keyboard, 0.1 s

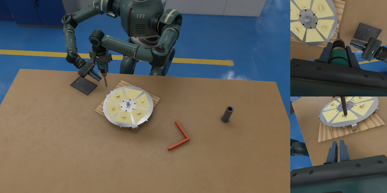R -286 1100 979, 77 46 -44, -52 7 -85, 8. L -228 929 898, -1 100 0, -86 -1 51, 36. Base. Camera 1173, 0 80 61, 100 0 0

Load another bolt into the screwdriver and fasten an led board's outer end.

R> a9 f3 w2 i4 e1 j4 L> d3 f2 s23 q3 x14
